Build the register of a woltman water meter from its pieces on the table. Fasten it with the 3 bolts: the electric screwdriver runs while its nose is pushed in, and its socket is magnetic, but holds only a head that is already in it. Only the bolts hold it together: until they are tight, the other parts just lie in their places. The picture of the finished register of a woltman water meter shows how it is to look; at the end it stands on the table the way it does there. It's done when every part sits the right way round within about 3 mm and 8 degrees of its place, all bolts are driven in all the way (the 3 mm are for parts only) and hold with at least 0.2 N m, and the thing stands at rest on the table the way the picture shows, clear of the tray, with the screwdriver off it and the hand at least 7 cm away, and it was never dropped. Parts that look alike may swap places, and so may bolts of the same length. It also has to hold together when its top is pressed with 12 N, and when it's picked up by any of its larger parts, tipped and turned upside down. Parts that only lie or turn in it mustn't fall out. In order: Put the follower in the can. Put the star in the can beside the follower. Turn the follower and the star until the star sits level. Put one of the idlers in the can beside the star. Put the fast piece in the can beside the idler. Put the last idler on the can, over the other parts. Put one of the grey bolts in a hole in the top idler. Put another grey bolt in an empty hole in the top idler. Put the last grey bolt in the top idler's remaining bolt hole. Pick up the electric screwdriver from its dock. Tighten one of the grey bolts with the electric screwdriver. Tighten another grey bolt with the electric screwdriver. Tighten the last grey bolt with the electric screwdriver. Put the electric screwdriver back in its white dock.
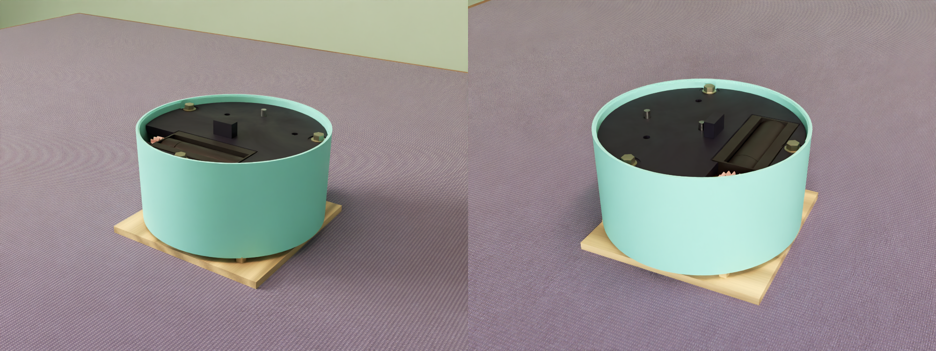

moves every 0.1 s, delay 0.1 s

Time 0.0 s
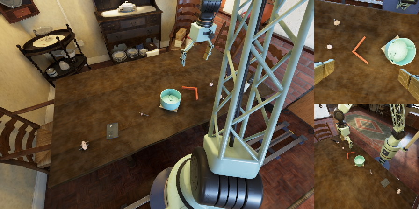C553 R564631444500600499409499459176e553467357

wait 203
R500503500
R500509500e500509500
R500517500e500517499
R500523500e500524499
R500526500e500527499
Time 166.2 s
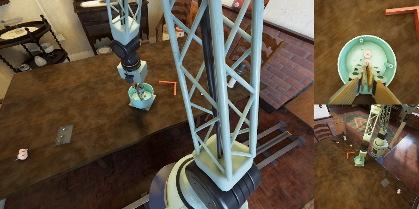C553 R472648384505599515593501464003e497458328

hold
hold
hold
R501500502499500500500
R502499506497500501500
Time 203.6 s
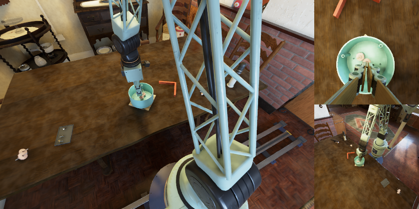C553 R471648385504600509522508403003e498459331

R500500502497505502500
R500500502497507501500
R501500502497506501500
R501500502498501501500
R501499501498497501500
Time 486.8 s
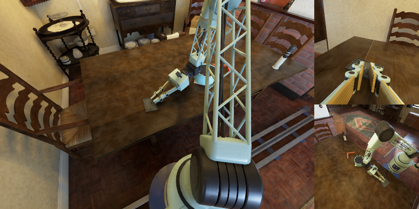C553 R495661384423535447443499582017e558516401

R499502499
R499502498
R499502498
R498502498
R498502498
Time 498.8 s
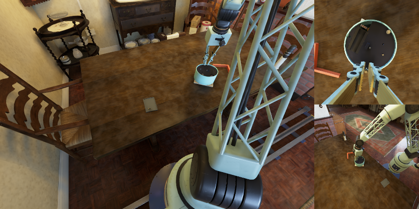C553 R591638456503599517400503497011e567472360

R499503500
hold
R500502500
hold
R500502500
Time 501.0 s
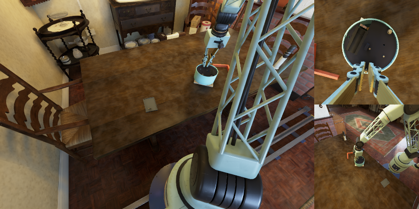C553 R591642456503598517400503497011e568473362

R500500500500500500514
R500500500500500500506
hold
hold
hold
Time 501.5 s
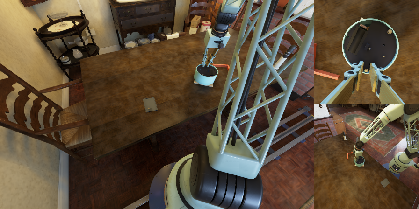C553 R591642456503599517400503497020e568473362

hold
hold
hold
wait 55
R500499500
R500497500
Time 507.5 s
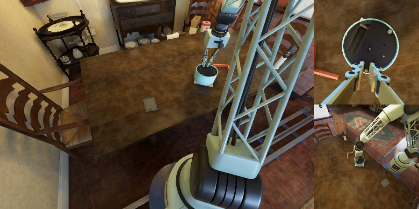C553 R591642456503599517400503497017e568473362

R499492500
R499487500
R497482498499499500540
R492478495498498499540
R483478489496496499540
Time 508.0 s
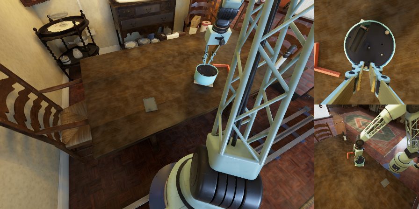C553 R590636455503599516400503496017e566471359

R474481483494494499538
R468486478492493499500
R461491473490491498500
R456495470489489497500
R453497467488488497500
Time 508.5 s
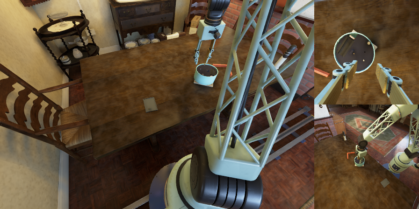C553 R576628446504600507401505485060e557465352

R453498467487488497500
R454499467487488496500
R454500468487487495500
R453502468487486495500
R454505469486486495500
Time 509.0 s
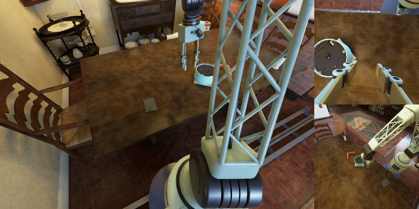C553 R552626429514599490408509462060e541462350

R457506468486486494500
R458506468487486493500
R455505468487485492500
R454506469487485492500
R454508469487484491500
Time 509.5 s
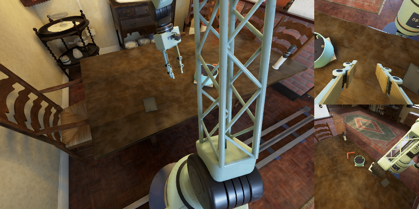C553 R526628410534591475426510434060e521465352

R456510468487484490500
R456512468488484489500
R457512469489484488500
R457512469490484488500
R458513471490484488500
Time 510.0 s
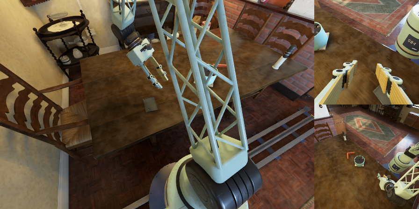C553 R503633393560575473451508413060e492474353

R460514471491484487500
R461515471492484487500
R462514472493484487500
R461514475494484486500
R463515476495485486500
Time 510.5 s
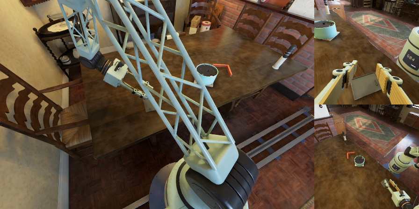C553 R482640378583555487482504402060e458490348

R467516477496485487500
R478516480497488489500
R488518484498491492500
R499517491499494495500
R505514496500497498500
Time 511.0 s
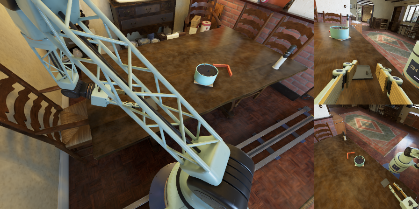C553 R470648368593535506506500400060e430508338

R507510499
R506506499
R504503500
hold
hold
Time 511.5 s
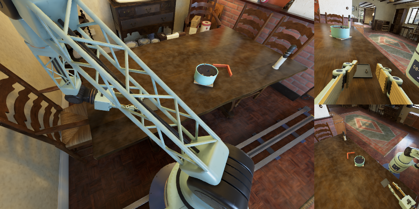C553 R472652368594534507508500400060e427513338

hold
hold
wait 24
R500500500499500500460
R502502499500499500500
R504505499500497500500
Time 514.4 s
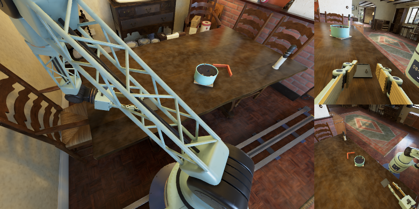C553 R472652368593535507508499400055e428512338

R508509497500494500500
R511512497500493500500
R512512497500494500500
R511511500
R508508500
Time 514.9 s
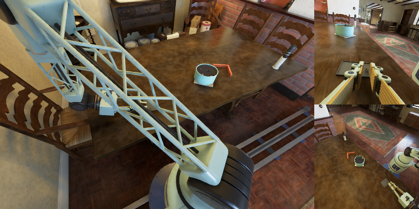C553 R477657367593534516517500401020e425514336

R505505501
R503502500
hold
hold
hold
hold
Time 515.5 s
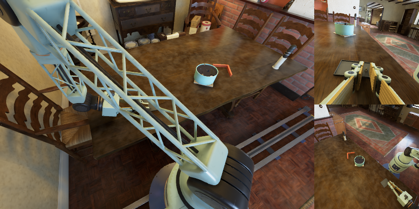C553 R480660367592535516517500401020e425516338

hold
R501501500
R502501500
R503502500
R503503500
R502503500
R502502500
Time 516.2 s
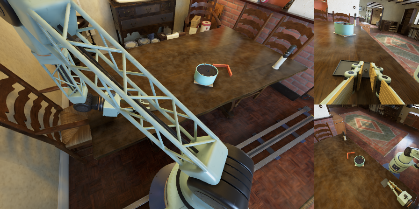C553 R481660367592535516517500401020e425516338

hold
hold
hold
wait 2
R500500500500500501490
hold
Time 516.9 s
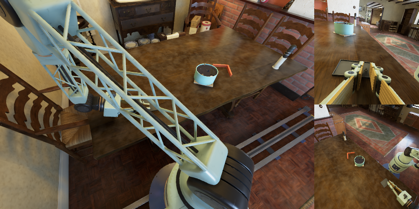C553 R481661367592535516517500401020e425516339

R499500500
R499501501
hold
hold
hold
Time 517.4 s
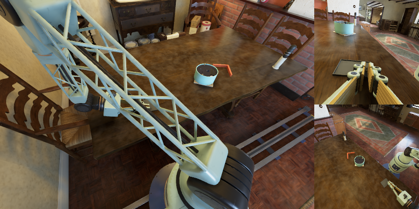C553 R481661367592535516517500401009e425516339

R500500501
R499500502
R499500504
R499500504
R499500504
R499500505
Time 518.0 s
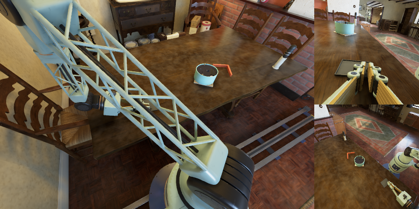C553 R481661369592535516517500401009e425516339

hold
R500500502500499499508
R499500500
R499500500500500500500
hold
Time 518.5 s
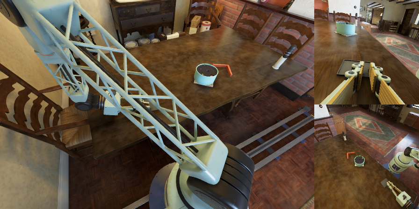C553 R481661370592535516518499402018e425517340

hold
hold
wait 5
R498500500
R496500499
hold
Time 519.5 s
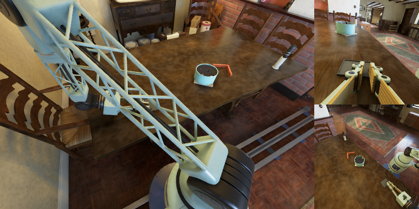C553 R480661370592535516517499402017e425517340

R500501500
R502502501
R503503500
R502502500
R502502500
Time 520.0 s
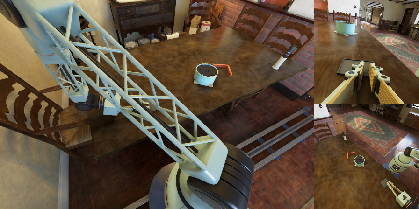C553 R480662370592535516517499401017e425518340

R502502500
R500500500
hold
hold
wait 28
R500500500500499500500
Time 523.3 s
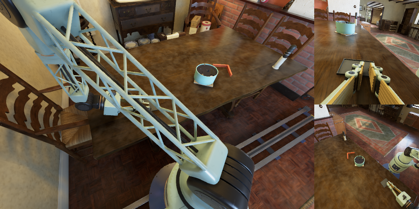C553 R480662370592535516517499402017e425518340

R499500499500496500500
R498500499500492500500
R498500499500490500500
R500500499500491500500
R500500499
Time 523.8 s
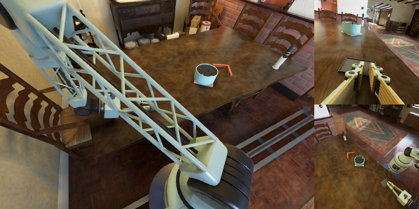C553 R480662370590535526528499404017e423517336

R500500499
hold
R500500500500500500491
hold
hold
hold
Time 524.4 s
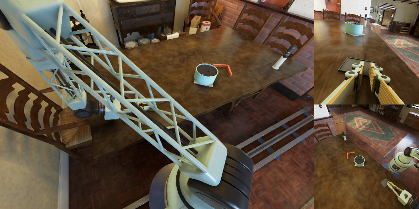C553 R480662369589535529531500405012e422516334

hold
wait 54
R500499500
R499497500
R496494499500500500539
R493491497
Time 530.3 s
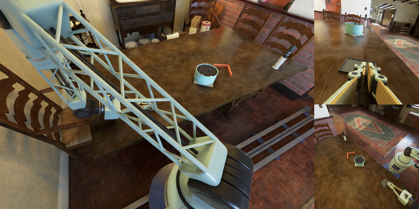C553 R480662369589535529531500405006e422516334

R490489494
R487487492
R487487491
R490491493
R494495496
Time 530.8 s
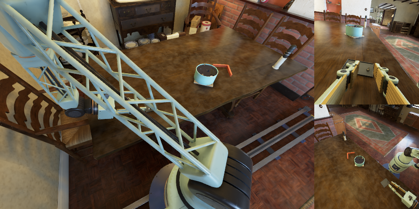C553 R474655366589535529531500405045e423511328

R497498498
hold
hold
hold
hold
hold
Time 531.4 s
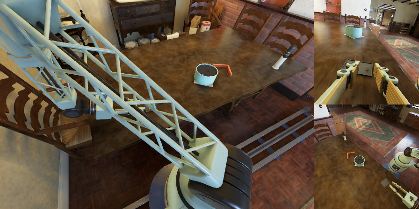C553 R473654365589535529531500405045e422510326

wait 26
R502501501500502500474
R506502503500505500500
R510504504500508500500
R514508504500511500500
R516511505500511500500
R515511504500507500500
